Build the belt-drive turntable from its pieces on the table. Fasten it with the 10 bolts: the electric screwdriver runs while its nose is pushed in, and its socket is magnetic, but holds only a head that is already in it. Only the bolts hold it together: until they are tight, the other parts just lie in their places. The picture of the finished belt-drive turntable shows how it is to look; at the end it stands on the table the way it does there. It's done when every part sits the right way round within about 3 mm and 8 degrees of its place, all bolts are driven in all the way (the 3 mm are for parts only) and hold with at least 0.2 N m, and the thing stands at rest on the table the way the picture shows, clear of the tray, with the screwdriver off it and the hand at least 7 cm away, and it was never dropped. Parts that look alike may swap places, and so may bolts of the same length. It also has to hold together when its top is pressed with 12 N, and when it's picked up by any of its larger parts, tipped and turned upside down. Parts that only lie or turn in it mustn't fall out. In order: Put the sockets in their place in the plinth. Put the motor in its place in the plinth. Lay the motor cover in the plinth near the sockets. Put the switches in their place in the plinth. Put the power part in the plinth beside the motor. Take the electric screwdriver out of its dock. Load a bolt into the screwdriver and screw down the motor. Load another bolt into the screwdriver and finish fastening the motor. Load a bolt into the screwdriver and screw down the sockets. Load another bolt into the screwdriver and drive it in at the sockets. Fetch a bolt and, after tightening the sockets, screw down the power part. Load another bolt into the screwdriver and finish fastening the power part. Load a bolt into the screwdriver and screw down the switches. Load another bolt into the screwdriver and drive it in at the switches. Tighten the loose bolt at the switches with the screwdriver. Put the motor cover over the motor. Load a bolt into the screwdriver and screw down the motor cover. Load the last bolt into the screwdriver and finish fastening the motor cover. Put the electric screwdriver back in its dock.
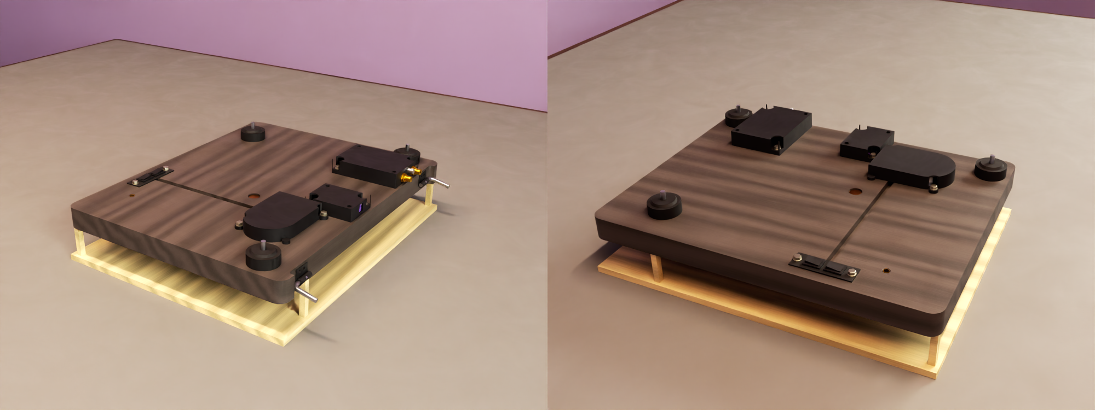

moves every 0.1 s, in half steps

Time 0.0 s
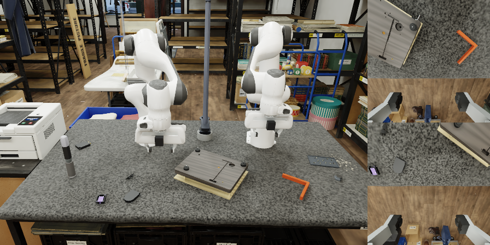C526 R477649491500600500600500497080e451561603 L594647520500600499600500497080e617554630

hold
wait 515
R494492504
R482478511
R459478526
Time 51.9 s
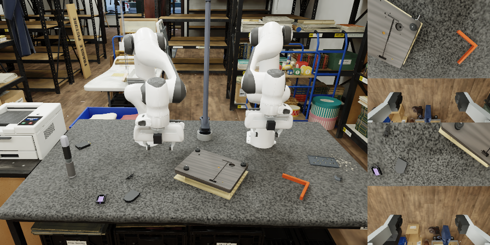C526 R475646493500600500600500497080e451560604 L594647520500600499600500497080e617554630

R434492543
R419508558
R419514564
R419516566
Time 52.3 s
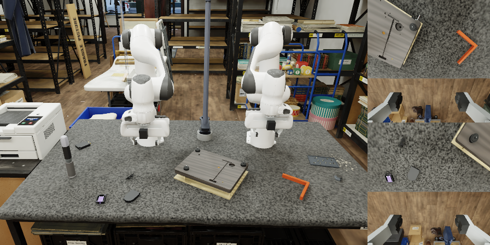C526 R459648505500600500600500497080e447556616 L594647520500600499600500497080e617554630

R419516564
R415514564
R417516564
R417514562
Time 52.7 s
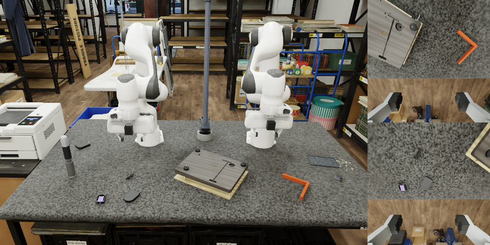C526 R441651518500600500600499498080e444554628 L594647520500600499600500497080e617554630

R419514560502500500493
R419514558
R419520558
R419522560
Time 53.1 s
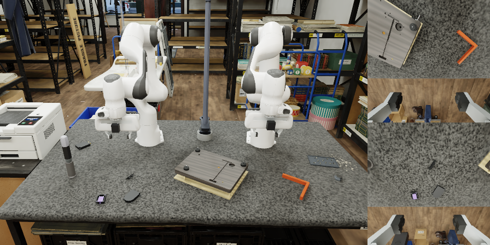C526 R424655531501600500600499498073e442554637 L594647520500600499600500497080e617554630

R421522564500502502500
R419522562500504502500
R415526560500510502500
R413526558500514500500
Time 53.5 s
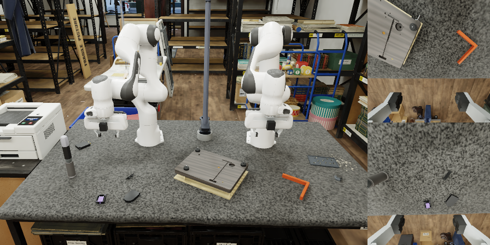C526 R406660543500600500600500493073e441554643 L594647520500600499600500497080e617554630

R413524558500518500500
R413526558500520502500
R415530560500522502500
R415534562502522500500
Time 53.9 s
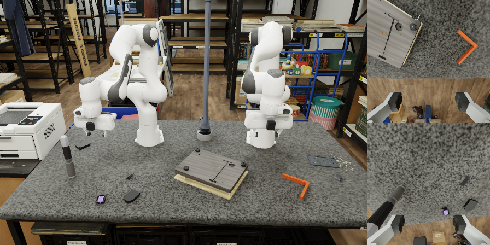C526 R388666556501600500598499479073e440555644 L594647520500600499600500497080e617554630

R415536562502522500500
R417534562500522502500
R419530566500522502500
R421528570500520502500
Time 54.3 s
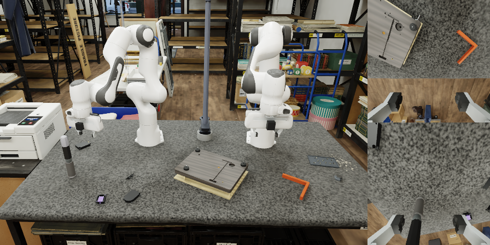C526 R371673569501600500593499464073e437554640 L594647520500600499600500497080e617554630

R427528574500520502500
R433528575500522502500
R436528577500522502500
R438528581502522502500
